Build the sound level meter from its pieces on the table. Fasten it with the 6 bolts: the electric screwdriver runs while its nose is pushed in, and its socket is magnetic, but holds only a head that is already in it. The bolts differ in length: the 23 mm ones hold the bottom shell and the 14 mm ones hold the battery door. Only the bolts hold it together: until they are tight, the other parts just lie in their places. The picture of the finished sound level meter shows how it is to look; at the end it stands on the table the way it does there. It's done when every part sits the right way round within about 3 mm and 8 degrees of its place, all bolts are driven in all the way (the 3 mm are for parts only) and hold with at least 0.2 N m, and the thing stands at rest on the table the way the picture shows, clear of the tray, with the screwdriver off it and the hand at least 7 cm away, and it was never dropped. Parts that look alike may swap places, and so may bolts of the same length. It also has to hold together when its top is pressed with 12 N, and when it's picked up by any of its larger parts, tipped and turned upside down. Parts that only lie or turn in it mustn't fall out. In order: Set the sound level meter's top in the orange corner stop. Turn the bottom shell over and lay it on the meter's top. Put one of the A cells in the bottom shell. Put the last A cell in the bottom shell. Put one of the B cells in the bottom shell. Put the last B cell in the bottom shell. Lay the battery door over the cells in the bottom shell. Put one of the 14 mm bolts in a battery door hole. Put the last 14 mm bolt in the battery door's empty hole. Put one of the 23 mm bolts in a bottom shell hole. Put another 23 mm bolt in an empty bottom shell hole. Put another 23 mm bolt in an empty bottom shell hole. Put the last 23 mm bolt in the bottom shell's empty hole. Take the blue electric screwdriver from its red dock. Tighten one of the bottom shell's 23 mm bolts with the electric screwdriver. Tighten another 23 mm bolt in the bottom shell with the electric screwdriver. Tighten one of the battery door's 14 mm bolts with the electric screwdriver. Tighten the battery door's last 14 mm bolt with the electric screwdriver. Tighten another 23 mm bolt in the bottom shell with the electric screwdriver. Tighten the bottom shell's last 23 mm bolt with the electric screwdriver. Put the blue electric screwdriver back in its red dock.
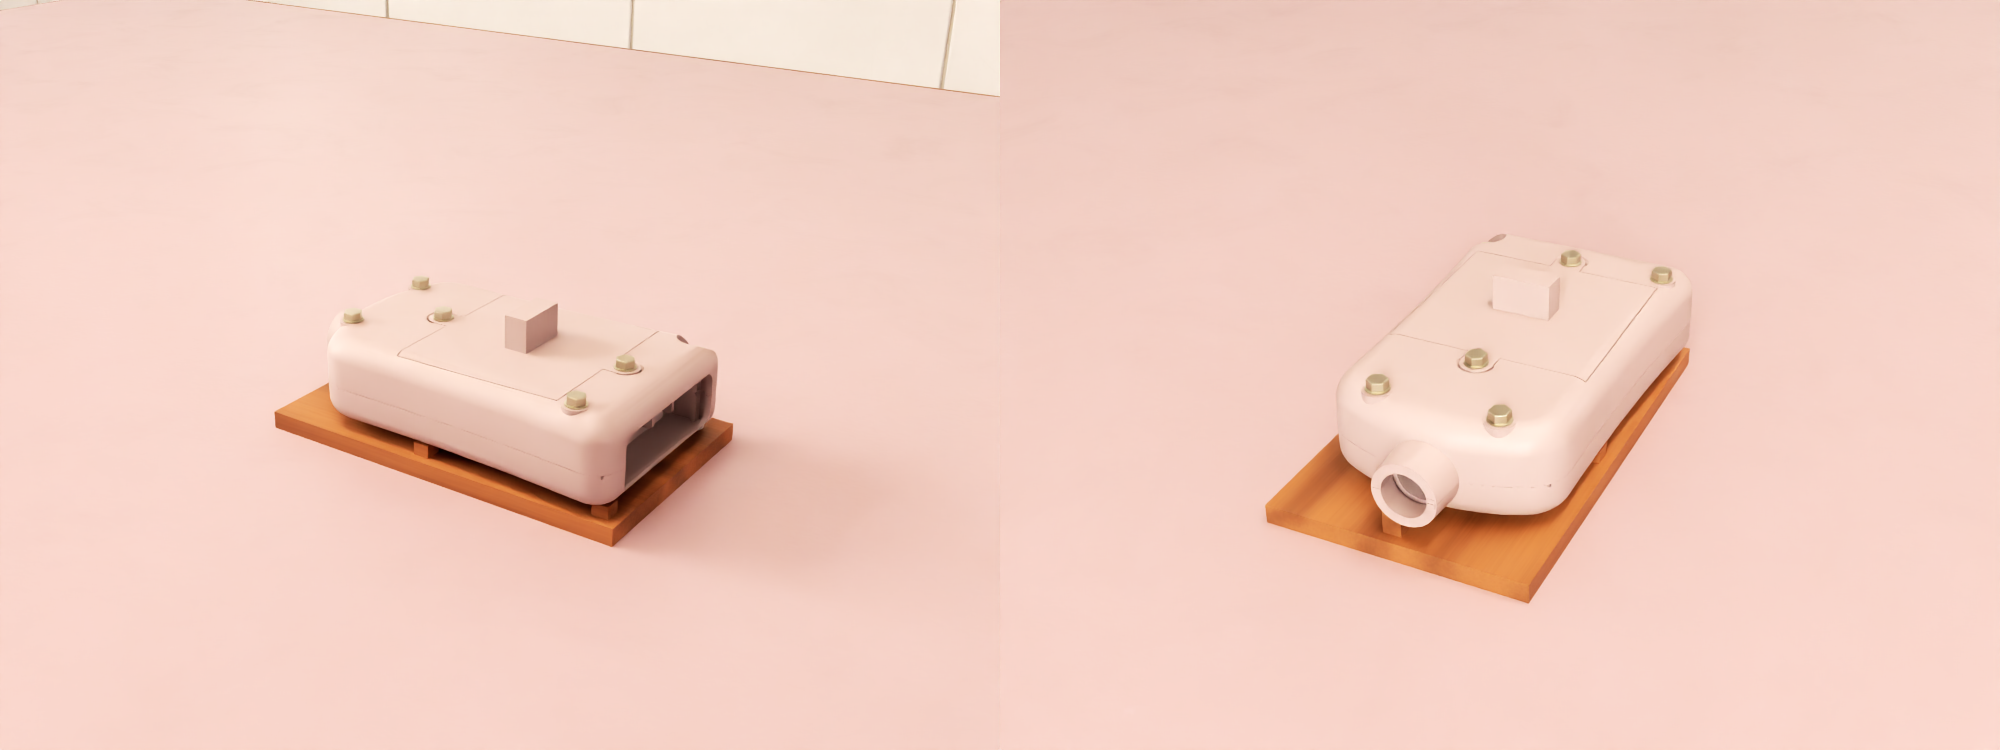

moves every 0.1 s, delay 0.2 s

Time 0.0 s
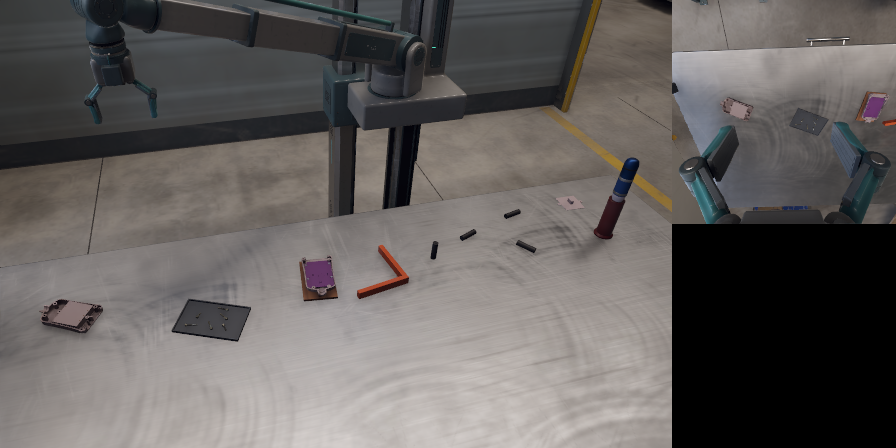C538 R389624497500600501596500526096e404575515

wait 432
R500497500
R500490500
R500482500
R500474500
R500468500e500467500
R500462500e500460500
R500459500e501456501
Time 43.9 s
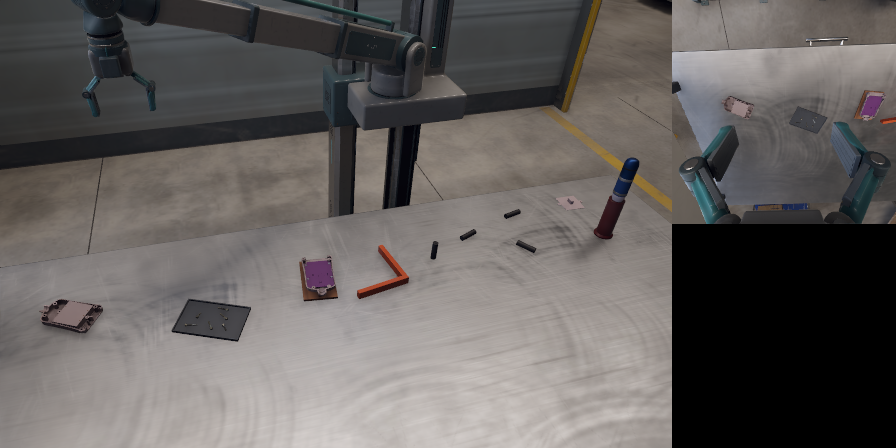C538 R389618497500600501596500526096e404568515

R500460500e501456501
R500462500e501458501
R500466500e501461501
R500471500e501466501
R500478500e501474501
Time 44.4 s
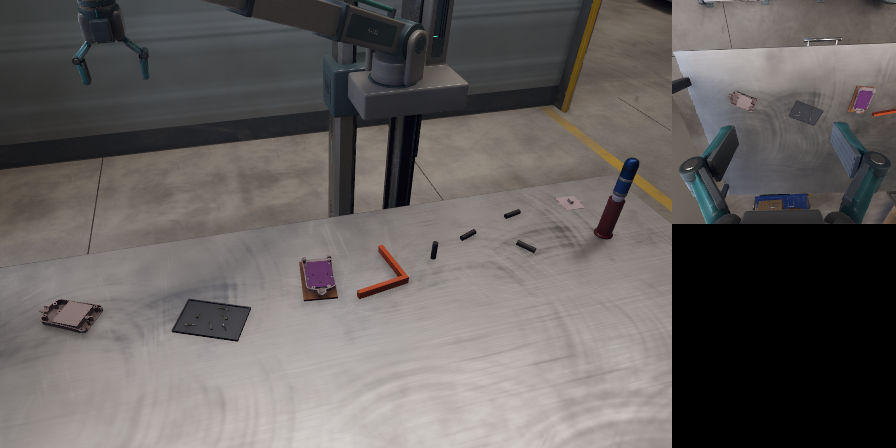C538 R389601497500600500596500526096e404551515

R500487500e501482501
hold
hold
hold
hold
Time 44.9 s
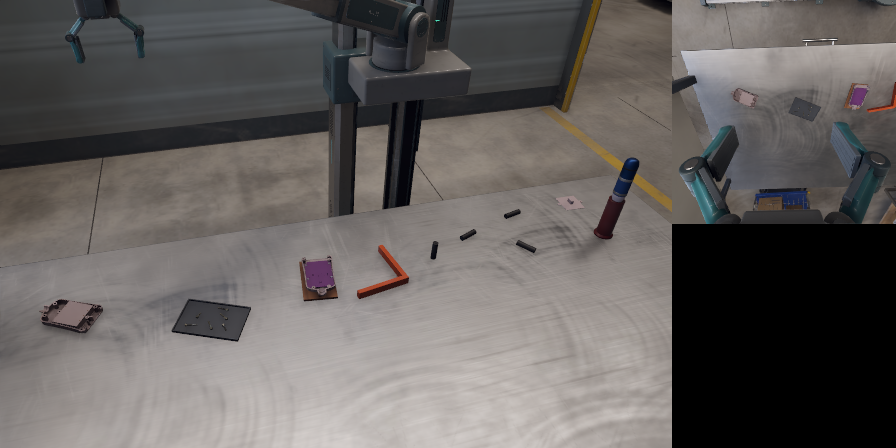C538 R389593497500600501596500526096e404545515

hold
hold
hold
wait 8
R507502498
R518505496500501500500
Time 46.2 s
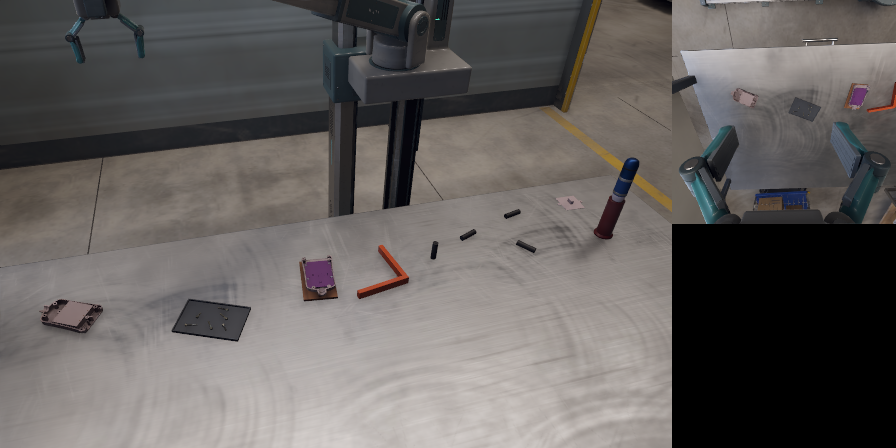C538 R389593497500600500596500526096e404545515

R534510493
R548514492500502500497
R558516490500502500507
R563517489500503500500
R564518488
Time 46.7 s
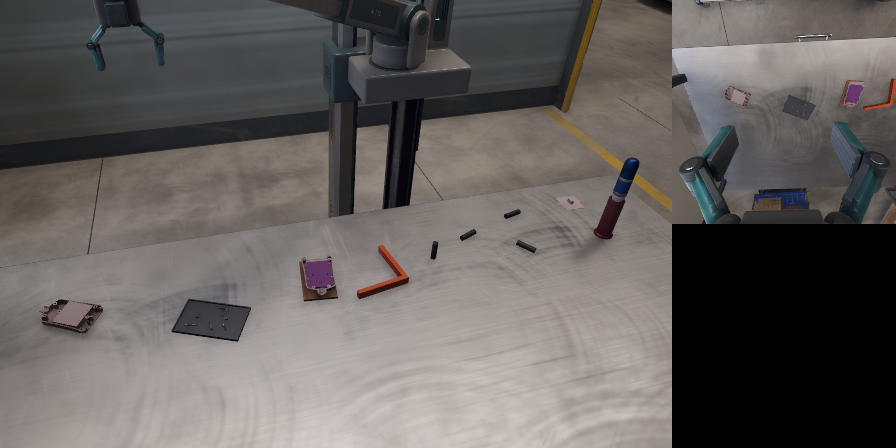C538 R403598495500600501597500525093e418549513

R562519487500503500500
R563519487
R565520486500503499497
R566519487
R565519488500502499496
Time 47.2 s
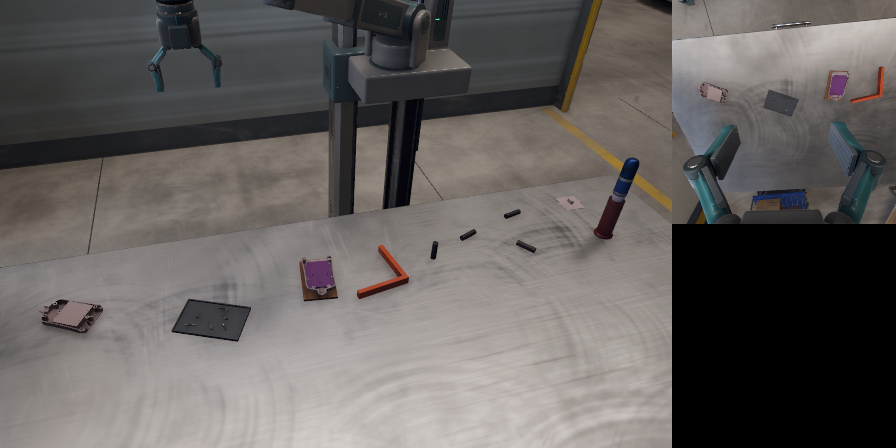C538 R431606489499600501598500521093e444557510

R562520489500502500500
R559522489500503500500
R554526490
R549530491500502499500
R544535492500502499503
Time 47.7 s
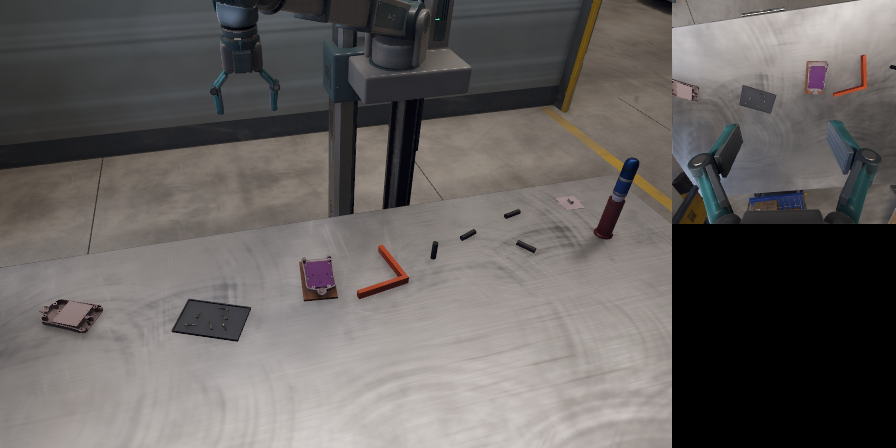C538 R457615485499600501599500517089e468565507

R540537492
R536539493
R531541493499501500497
R526543495
R522544496500501500494
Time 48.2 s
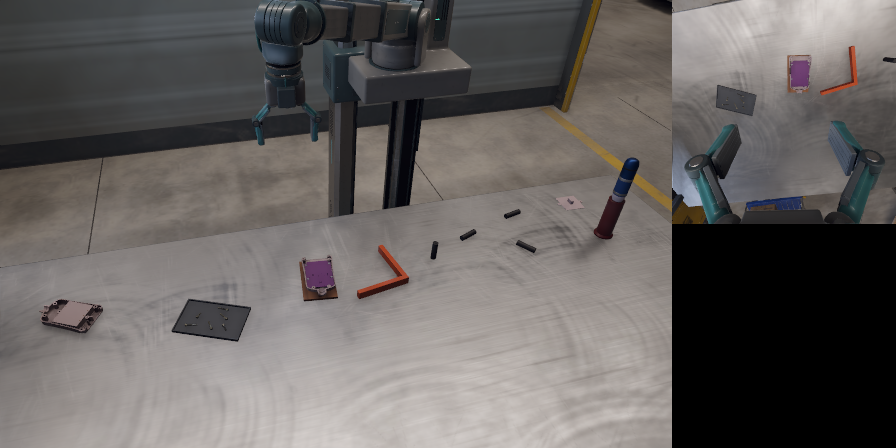C538 R475631482500600501599500515092e483580505

R518544497
R514545497
R510544497
R508542498
R505540499
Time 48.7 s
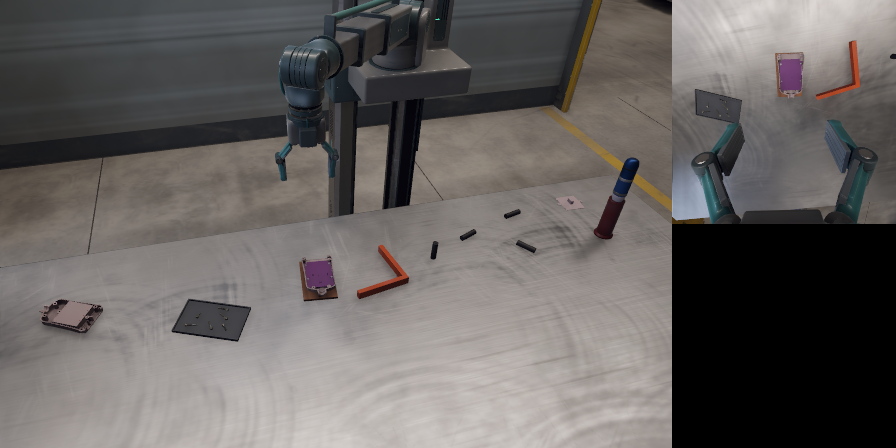C538 R482650480500600501599500514086e490596504

R504539500
R503538500
R502538500
R501537500
R501536501
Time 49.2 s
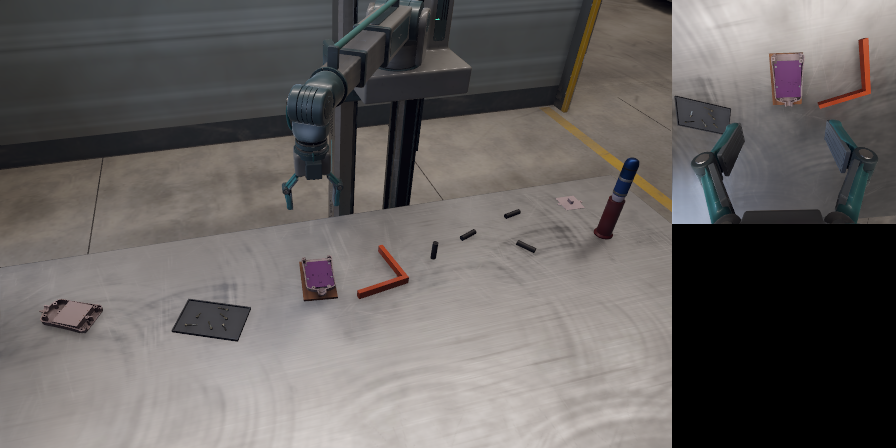C538 R484667480500600501599500514086e491611504

R500535500
R500535500
R499536500499501500500
R499536501
R500536501
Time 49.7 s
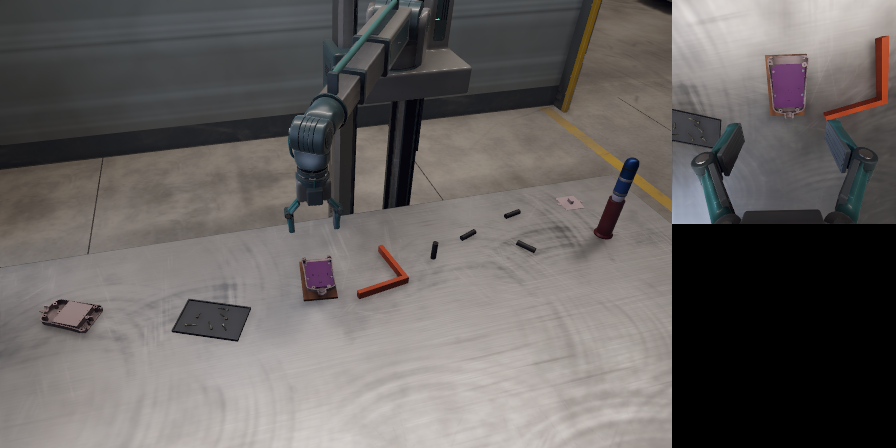C538 R484683480500600501599500514086e492625504

R500536501500500500500
R500536500
R500536500
R500535500
R500532500
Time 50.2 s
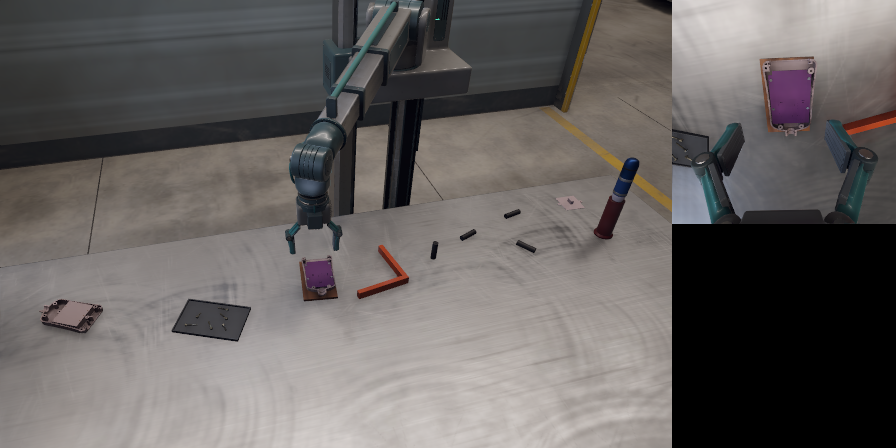C538 R484699480500600501599500513086e491639504

R500523500
R500512500
hold
hold
hold
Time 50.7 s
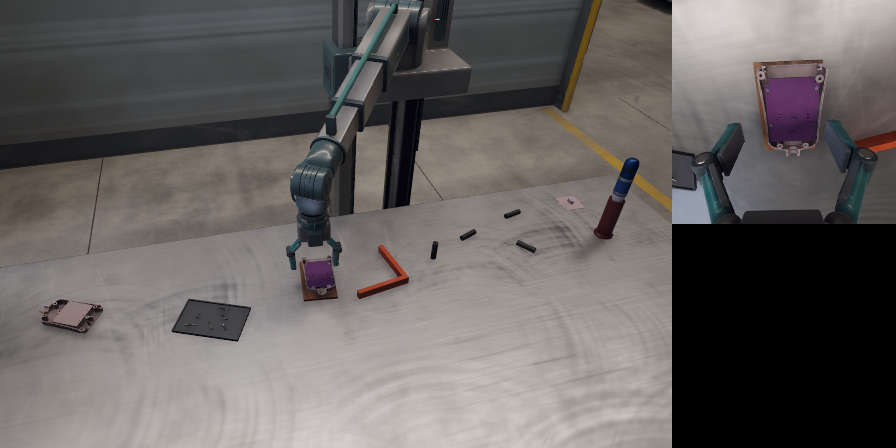C538 R484708480500600501599500513086e491647504

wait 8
R501502500
R504509502
R508517503
R508523502
R505522500
R502515499
hold
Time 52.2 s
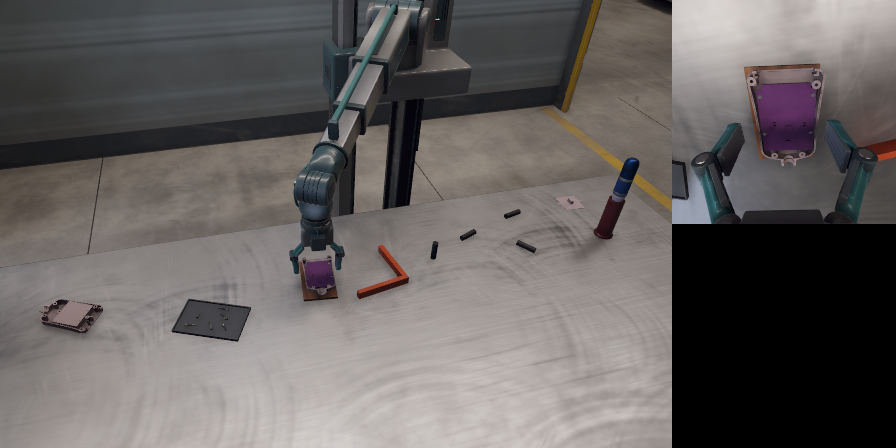C538 R486714481500600501599500513086e493652505

R500501500
R500500500500500500490
hold
hold
hold
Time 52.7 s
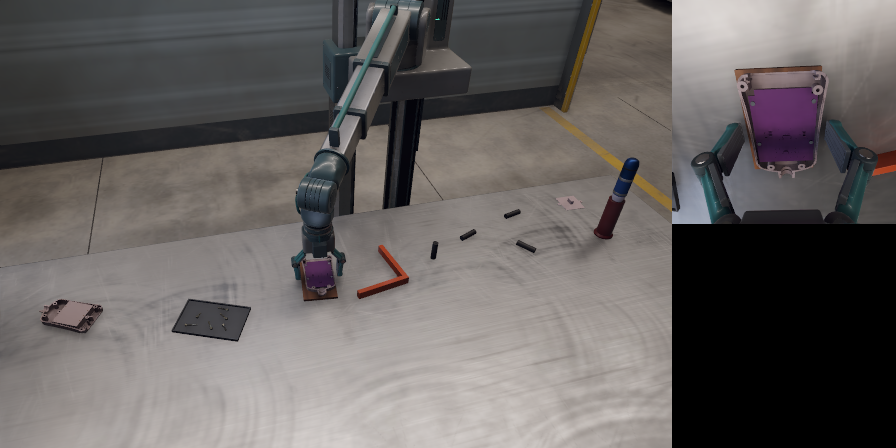C538 R486716481500600501599500513085e493654505

R500500500500500500490
hold
hold
hold
R500500500500500500490
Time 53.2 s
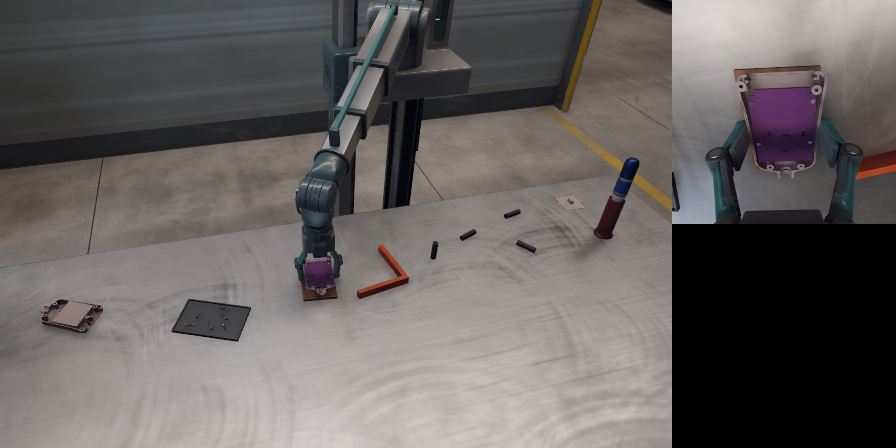C538 R486716481500600501599500513071e493654505

R500500500500500500490
R500500500500500500490
hold
hold
hold
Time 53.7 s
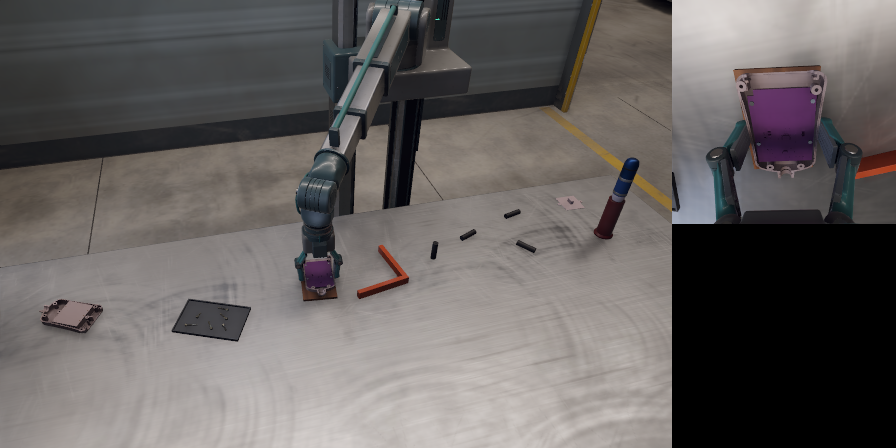C538 R486716481500600501599500513071e493654505

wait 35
R500499500
R500490500
R500481500500501500500
R502479501500508500500
R505484502500515500500
R507490502500520500500
R509493502500522500500
R509495502500523500500
